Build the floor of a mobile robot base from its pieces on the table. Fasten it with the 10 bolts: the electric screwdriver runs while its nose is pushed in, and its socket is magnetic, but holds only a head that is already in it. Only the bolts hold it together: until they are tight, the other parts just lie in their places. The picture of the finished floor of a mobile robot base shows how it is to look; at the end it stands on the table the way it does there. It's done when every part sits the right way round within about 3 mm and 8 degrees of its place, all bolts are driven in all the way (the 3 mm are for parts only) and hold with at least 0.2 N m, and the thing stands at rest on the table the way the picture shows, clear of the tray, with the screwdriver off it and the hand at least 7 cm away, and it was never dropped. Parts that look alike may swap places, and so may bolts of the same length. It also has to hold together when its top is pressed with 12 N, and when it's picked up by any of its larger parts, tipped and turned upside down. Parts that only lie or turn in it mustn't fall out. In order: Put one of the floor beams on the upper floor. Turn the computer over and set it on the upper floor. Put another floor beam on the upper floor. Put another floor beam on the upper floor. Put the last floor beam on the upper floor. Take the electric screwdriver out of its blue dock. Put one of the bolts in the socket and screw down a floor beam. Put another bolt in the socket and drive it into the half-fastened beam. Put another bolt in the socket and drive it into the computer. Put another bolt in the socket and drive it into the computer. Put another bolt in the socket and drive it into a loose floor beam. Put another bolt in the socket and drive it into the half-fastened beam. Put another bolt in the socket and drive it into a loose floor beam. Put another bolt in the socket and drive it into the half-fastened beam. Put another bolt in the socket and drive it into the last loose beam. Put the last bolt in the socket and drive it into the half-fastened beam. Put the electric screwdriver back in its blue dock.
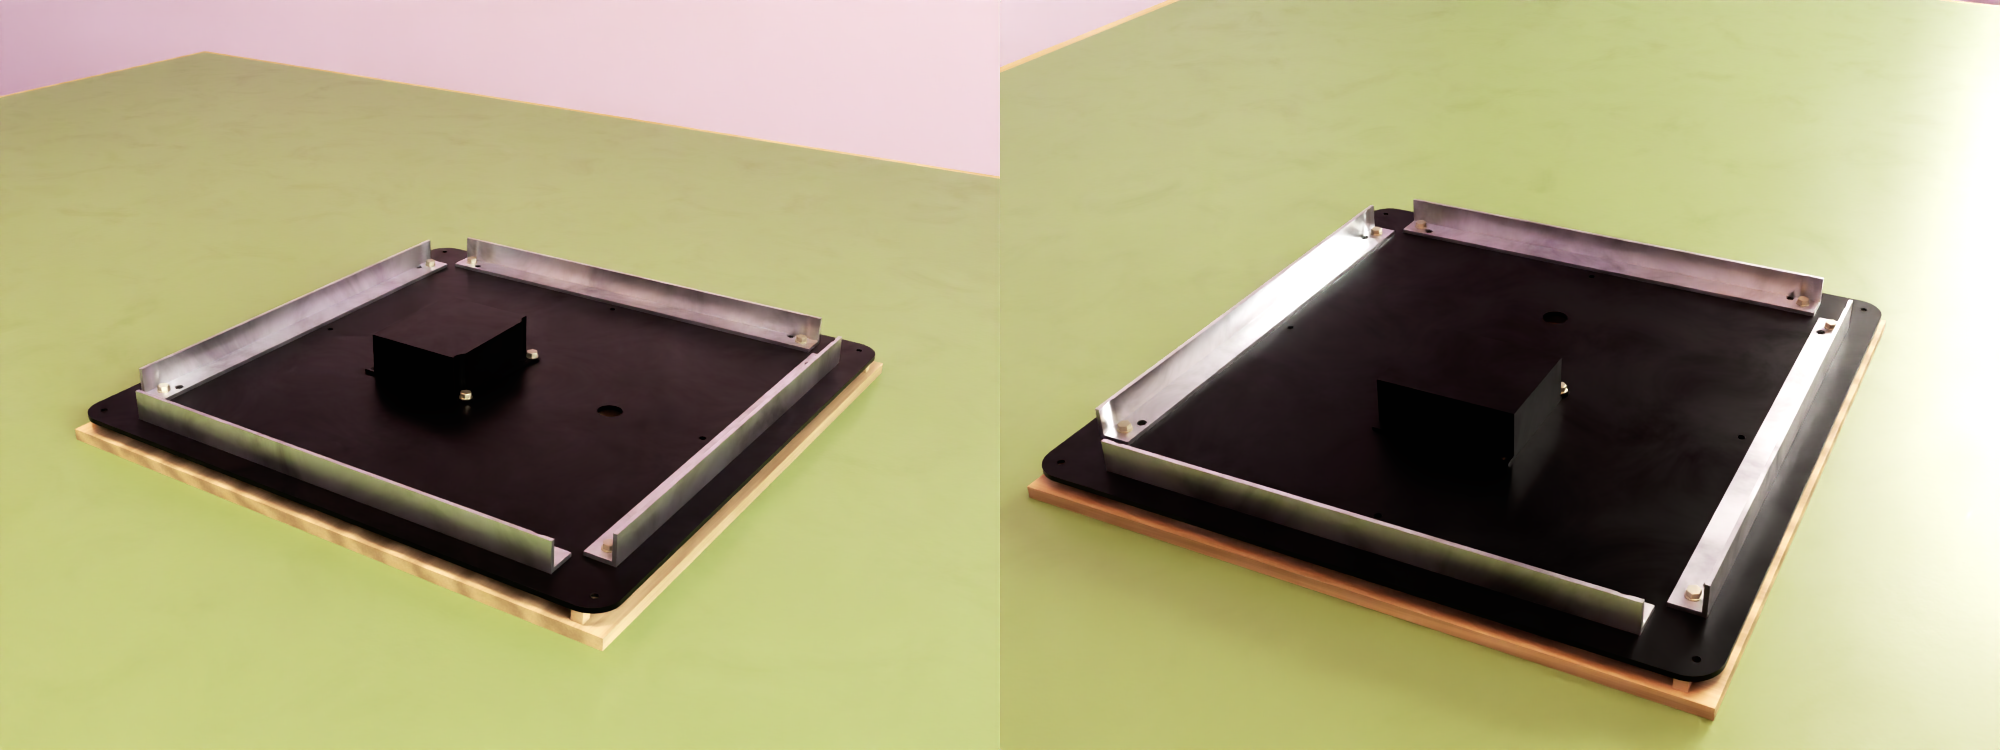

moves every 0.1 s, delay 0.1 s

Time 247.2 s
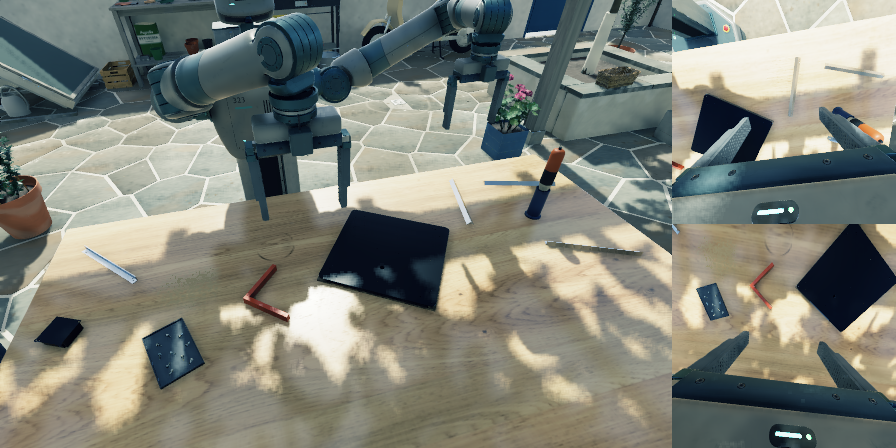C540 R482599378500600500597500524128e421562429 L589614492500600500597500524128e586559576

R498499502 L499499501
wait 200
L499500501
L500503502499499501500
L501506503499498501500
L503509504499497502500
L503512504499496503500e506517502
L504515503499495503500
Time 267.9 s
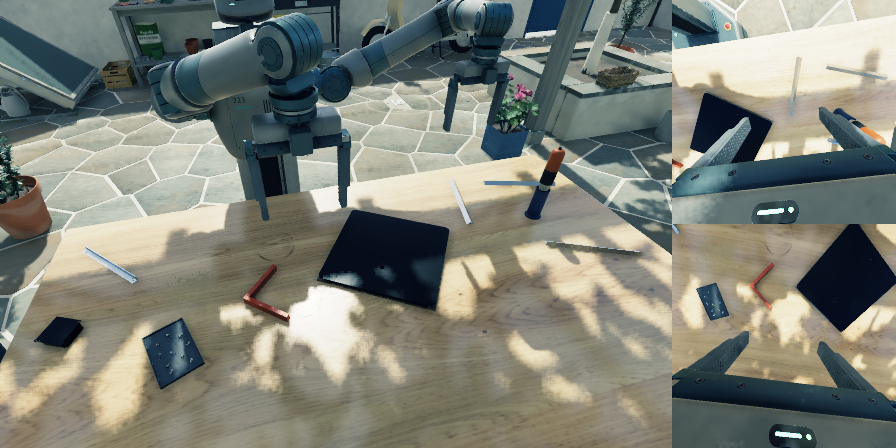C540 R482599378500600500597500524128e421562429 L590617493498600499596502527128e587563578

L503519502499495504500e509527502
L503522501499495504500e510530501
L502525500498495505500e512534500
L500528498498495505500e512536498
L498530494499496506500e512538494
